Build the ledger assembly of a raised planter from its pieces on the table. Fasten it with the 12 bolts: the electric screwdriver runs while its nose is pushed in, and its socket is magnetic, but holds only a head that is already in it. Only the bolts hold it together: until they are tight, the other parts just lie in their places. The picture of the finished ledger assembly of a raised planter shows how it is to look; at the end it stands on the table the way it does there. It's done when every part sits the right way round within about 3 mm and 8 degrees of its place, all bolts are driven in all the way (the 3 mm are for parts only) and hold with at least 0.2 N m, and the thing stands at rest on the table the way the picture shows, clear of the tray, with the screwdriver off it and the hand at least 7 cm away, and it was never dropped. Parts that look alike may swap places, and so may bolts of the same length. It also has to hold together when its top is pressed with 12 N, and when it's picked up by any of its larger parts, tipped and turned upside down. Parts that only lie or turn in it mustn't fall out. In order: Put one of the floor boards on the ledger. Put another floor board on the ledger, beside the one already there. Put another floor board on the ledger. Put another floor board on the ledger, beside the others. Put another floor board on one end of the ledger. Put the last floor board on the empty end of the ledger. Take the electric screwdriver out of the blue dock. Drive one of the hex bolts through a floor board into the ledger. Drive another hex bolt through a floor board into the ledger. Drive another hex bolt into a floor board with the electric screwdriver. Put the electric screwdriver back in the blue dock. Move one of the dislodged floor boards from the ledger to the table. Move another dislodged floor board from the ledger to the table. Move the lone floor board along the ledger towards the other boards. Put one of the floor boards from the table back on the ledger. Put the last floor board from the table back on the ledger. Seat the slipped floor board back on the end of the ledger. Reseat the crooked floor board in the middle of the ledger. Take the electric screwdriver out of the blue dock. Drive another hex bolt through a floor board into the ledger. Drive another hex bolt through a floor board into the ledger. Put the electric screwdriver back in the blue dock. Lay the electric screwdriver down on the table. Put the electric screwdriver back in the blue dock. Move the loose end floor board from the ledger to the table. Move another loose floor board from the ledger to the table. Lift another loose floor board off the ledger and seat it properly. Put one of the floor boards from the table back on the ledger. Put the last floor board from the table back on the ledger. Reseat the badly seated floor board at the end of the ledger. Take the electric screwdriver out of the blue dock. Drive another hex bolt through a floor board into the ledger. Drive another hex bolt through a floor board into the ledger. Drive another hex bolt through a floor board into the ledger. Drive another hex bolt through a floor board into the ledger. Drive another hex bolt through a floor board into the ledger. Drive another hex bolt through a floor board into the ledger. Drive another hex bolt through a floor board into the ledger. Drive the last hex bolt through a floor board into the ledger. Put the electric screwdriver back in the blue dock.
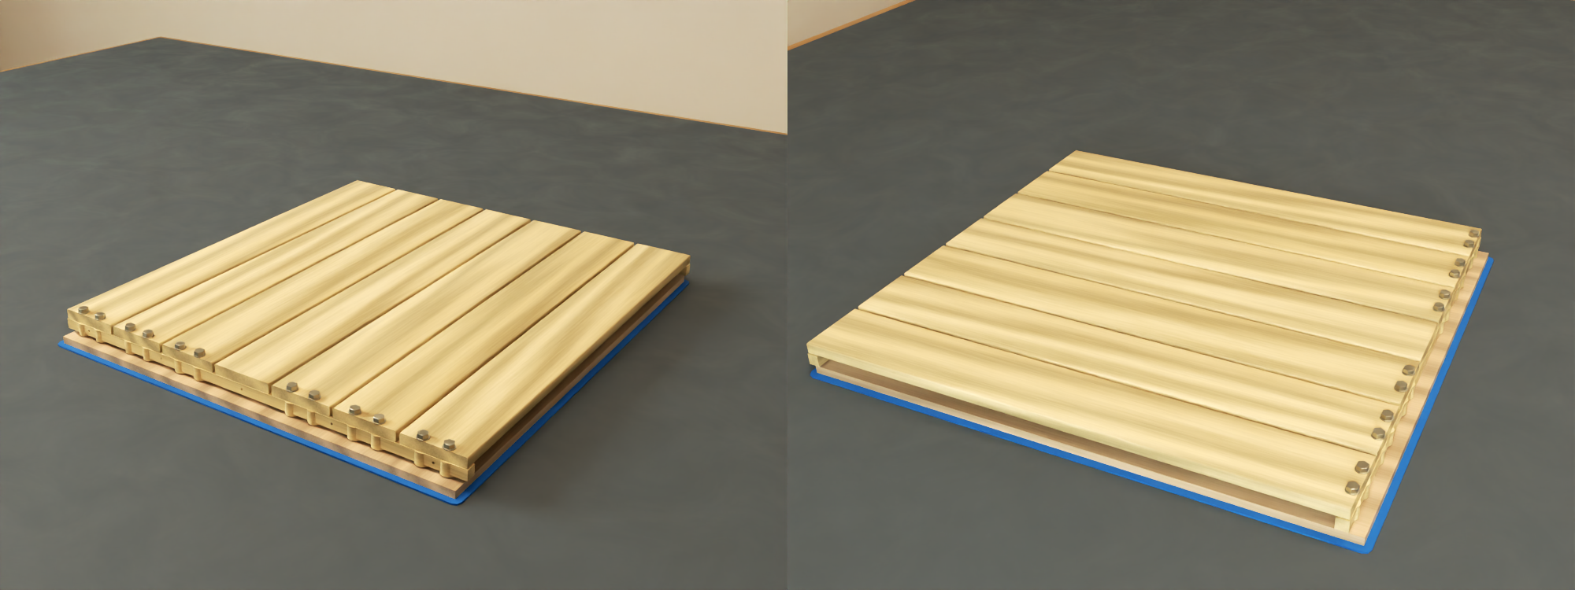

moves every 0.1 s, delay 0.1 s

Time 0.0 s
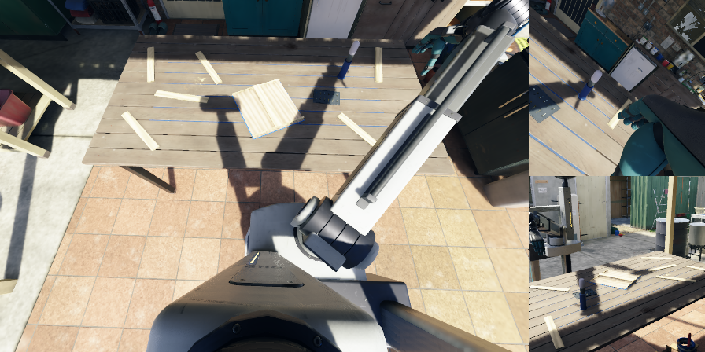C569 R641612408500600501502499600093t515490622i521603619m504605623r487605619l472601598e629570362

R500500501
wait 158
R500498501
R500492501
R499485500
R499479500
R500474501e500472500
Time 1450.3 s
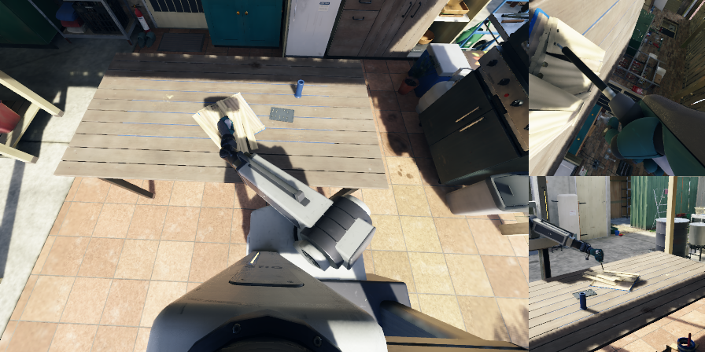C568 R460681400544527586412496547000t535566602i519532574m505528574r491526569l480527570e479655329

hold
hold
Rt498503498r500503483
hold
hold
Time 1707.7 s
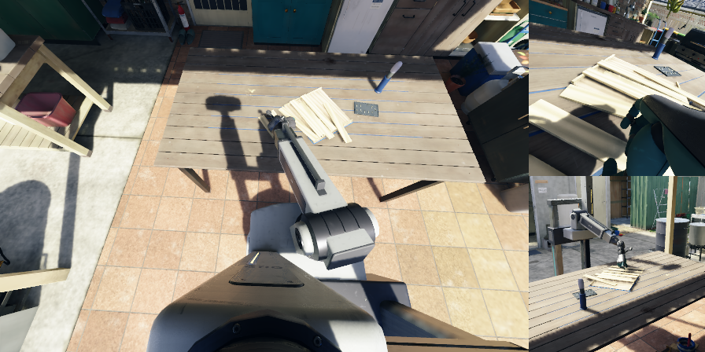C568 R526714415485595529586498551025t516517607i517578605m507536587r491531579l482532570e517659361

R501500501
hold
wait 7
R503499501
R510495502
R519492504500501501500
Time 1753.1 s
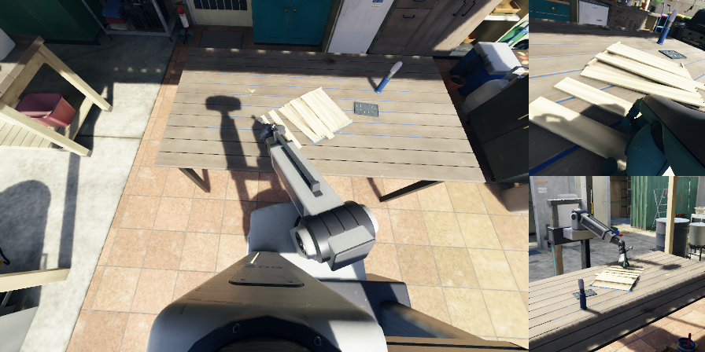C568 R511721406475592529586507551025t516518607i516579605m507536586r491531578l482532570e509663353

R501506501
R501506501
hold
hold
Ri498502503
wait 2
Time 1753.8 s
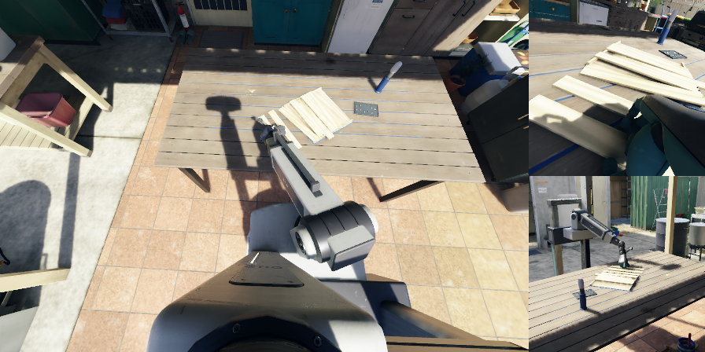C569 R505724403476592530587506550024t516518607i517577604m507536586r491531578l482532570e502666351

Ri498503503
R500505500499500501500
hold
Rt501503498i500498502
Rt501504498i500496501
Rt501504498
Rt500499500i500496501
hold
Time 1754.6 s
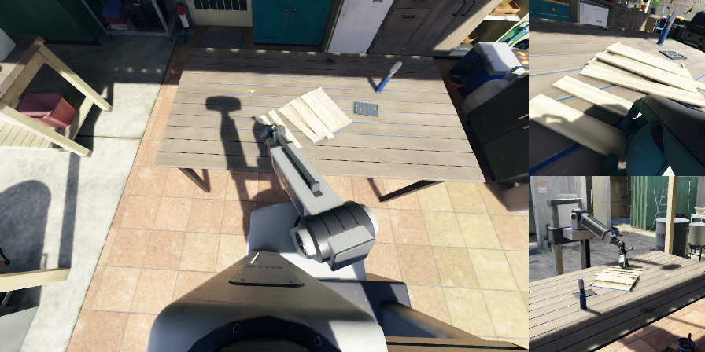C569 R506724403476592530587506550020t517521605i517576604m507536586r491531578l482532570e502666351

hold
Ri500496501
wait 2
Ri500496501
R499504501
hold
Rt500501500i499501501
Rt500504499i500498500m500499499r500500498l501500499
Rt500505499i500497500m500498496r500499496l501500497
Rl501499496
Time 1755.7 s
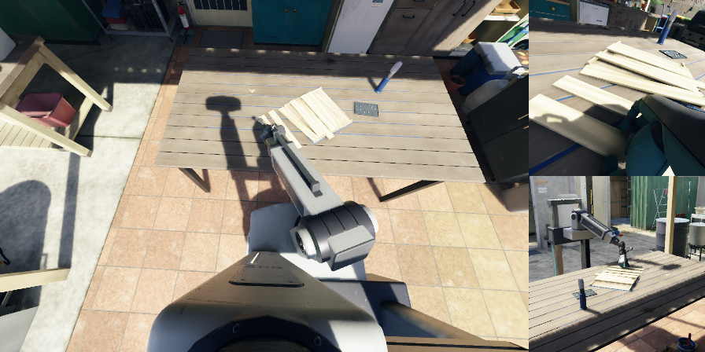C569 R505724403476592530587507550017t517521605i518572603m507536585r491531577l482532569e502666351

R500504500i500496500m500498496r500499496l501499496
Rm500499496r500499496
Rr500499496l501500498
R500504500m500500497
Rr500500497
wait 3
R500504500
hold
R500502500
R500498500
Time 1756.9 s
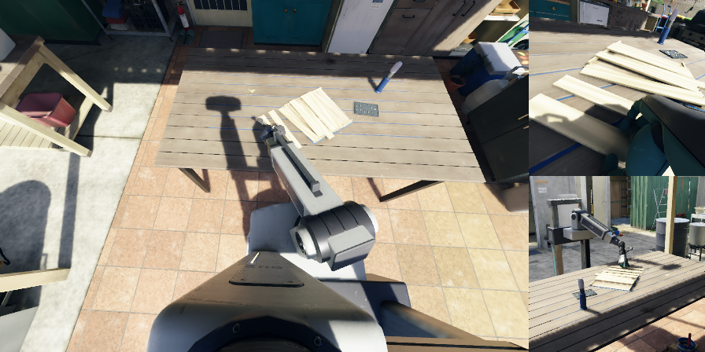C569 R505724403476592530586507550016t517522605i518571604m507534579r491530571l483531563e502666351

R500494500
R500492501t500504498i501495499
R501489501t500505498r500500498
R501486502t501506498i501495499m500499499r500500497l501500499
R501485501i501494498m500499497
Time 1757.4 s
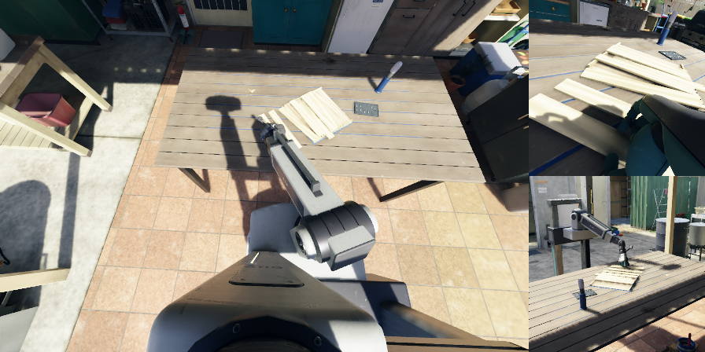C568 R511718406475592529586507551014t517523605i518570605m507534578r492530571l483531563e509659353

R500486500t500507498i501492498r500500496l501500498
R500489501i501491497m500500496r500500496l500500498
Rt500508497i501490497m500500497r500499496l500500498
Rt500509497i501490496m500500496r500500496l501500498
Rr500500496l501500498
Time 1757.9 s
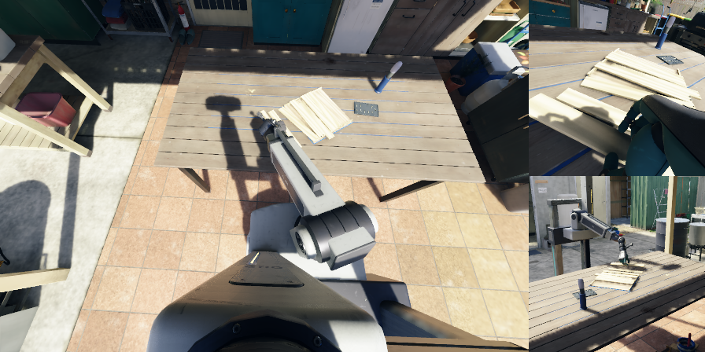C568 R511712406475592529586507551014t517523605i517570605m507533572r492529566l483531559e509655353

R501500500m500499497
Rr500500497
hold
hold
hold
Ri502489495
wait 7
R505496504
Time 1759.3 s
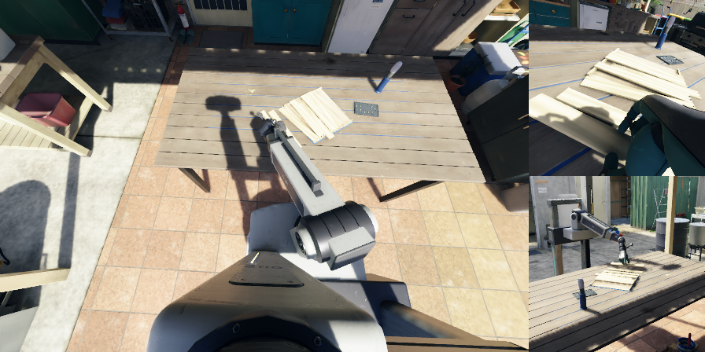C568 R511712406475592529586507551013t517523605i517570605m507532570r492529564l483531557e509655353

R511491509
R519489515
R526490520
R533493525500500501500
R538495528
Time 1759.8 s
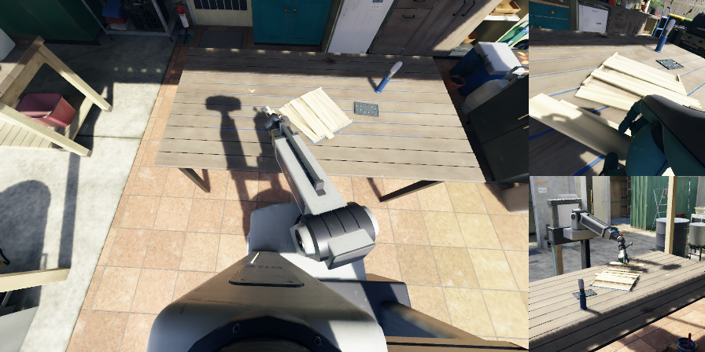C568 R520708413475592529586508551013t517523605i517570605m507532570r492529564l483531557e518652361

R542496529499500501500
R544498529
R545499529
R546498528500500500500
R545499527
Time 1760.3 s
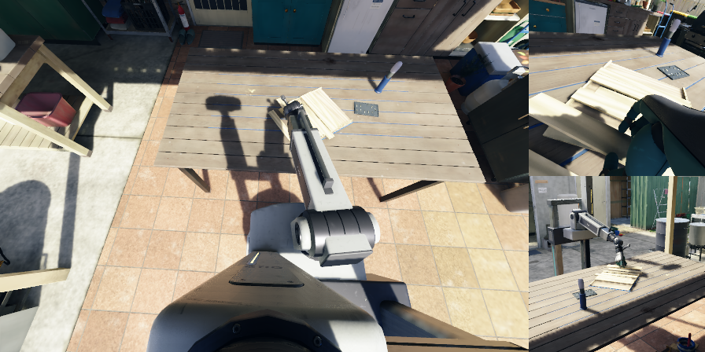C569 R548705426473592527585510551013t517523605i517570605m507532570r492529564l483531557e543649373

R546501527500500501500
R546502526t499509497
R545501525
R545501523500500500500
R546503522
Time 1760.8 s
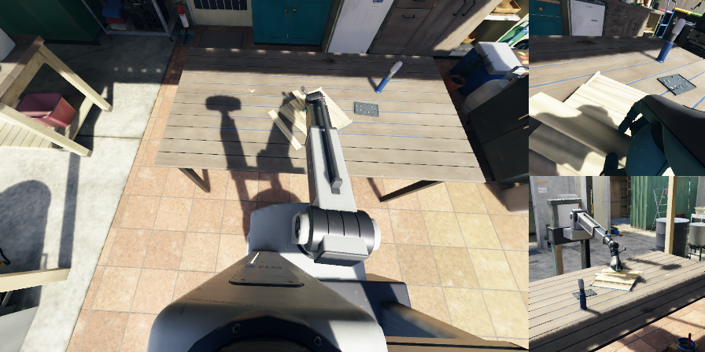C569 R572705440471592527585511552013t517523605i517570605m507532570r492529564l483531557e564651387

R546504521500500500500
R545505519
R540506517500500500500
R534507514
R525508510500501500500
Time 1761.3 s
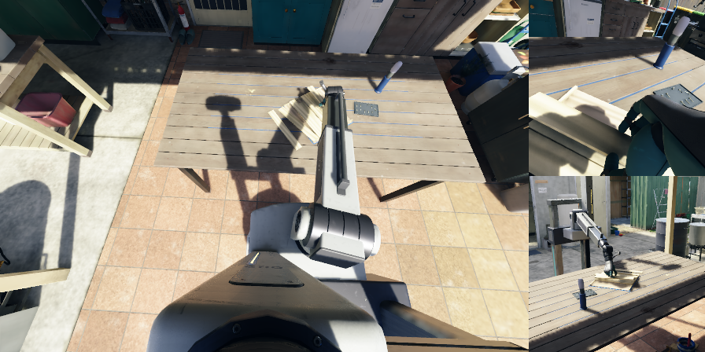C569 R596708450470592526585513552013t516523605i517570605m507532570r492529564l483531557e584654398

R516509506t501509497i502489494
R509507503500500500500
hold
Rt500509497
Ri502490495
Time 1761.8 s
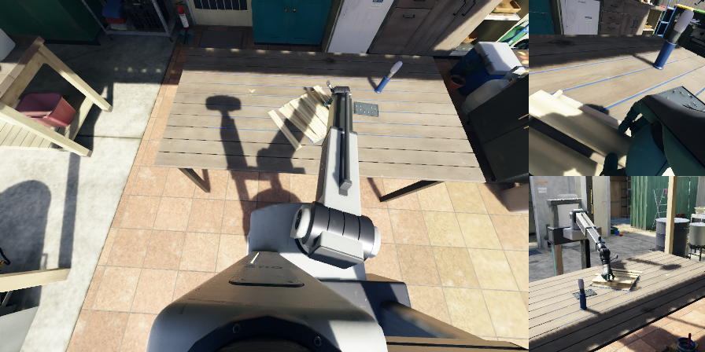C569 R602711453470592526585513552013t517522606i517569604m507532570r492529564l483531557e588656399

hold
hold
hold
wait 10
R500501500
R500501500498500500500
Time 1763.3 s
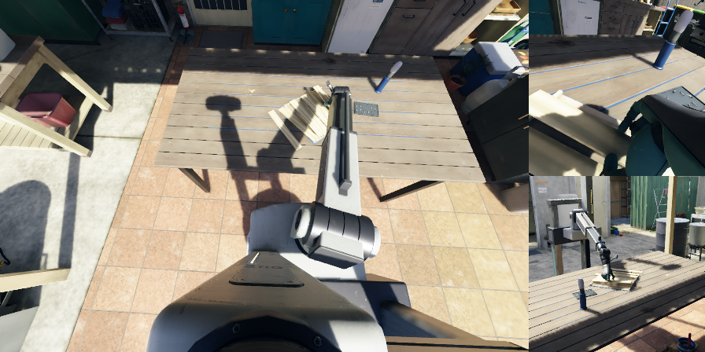C569 R602711453470592526585513552013t517522606i518569604m507532570r492529564l483531557e588656399

R499501500497500501500
R499501501497499501500
R500501501497499500500
R501501501496499500500
R500501501496500501500
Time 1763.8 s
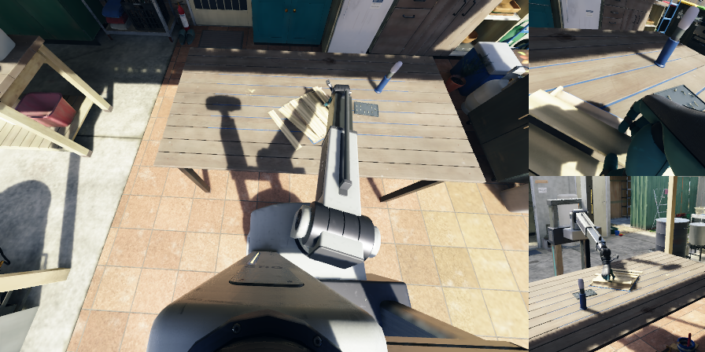C569 R601712453469593520584516552013t517522606i518569604m507532570r492529564l483531557e588655402

R500502501497500501500
R500501501498499500500
hold
hold
hold
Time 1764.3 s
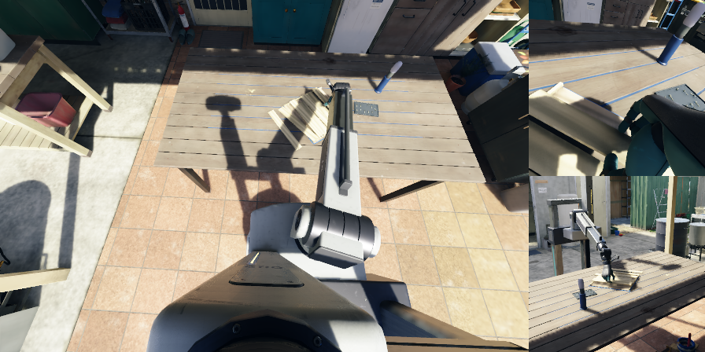C569 R601713453469593517584519552013t517522606i518569604m507532570r492529564l483531557e589655404

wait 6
Rt500510496
hold
Ri502490496
hold
hold
Ri501490496
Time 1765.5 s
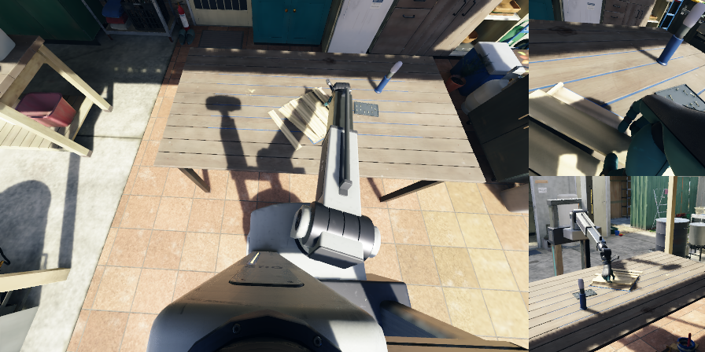C569 R601713453469593517584519552013t517522606i518569605m507532570r492529564l483531557e589655404

hold
R500501500499501500500
R500503501
R500504501
R500504500
